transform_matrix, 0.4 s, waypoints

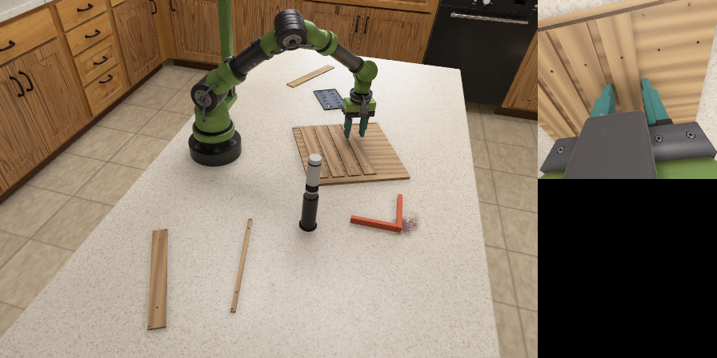R 423 187 40, 1 0 -100, 91 41 1, 40. Camera 465 -931 772, -22 72 -66, 95 30 1
matrix: -0.412 0.911 0.008 0.423 0.911 0.412 0.001 0.187 -0.002 0.007 -1.000 0.040; gripper: 0.040

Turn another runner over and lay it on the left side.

matrix: -0.305 0.952 0.005 0.383 0.952 0.305 0.000 0.230 -0.002 0.005 -1.000 0.068; gripper: 0.053
